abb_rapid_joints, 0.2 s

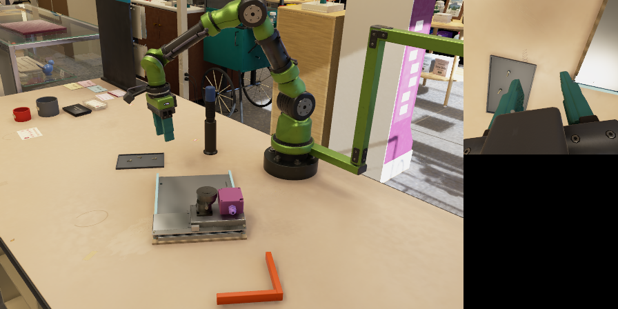R joints 13 25 -32 104 -6 71 119, 301 -244 117, -8 6 -100, 17 98 4, 50. Camera 991 820 658, -60 -67 -44, -75 66 2
MoveAbsJ [13.3,24.8,-31.8,104.1,-5.6,71.3,119.1], vmax, fine, tool0;
g_MoveTo 50.4;

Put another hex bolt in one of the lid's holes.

MoveAbsJ [15.1,29.6,-35.9,102.4,0.8,67.1,130.6], vmax, fine, tool0;
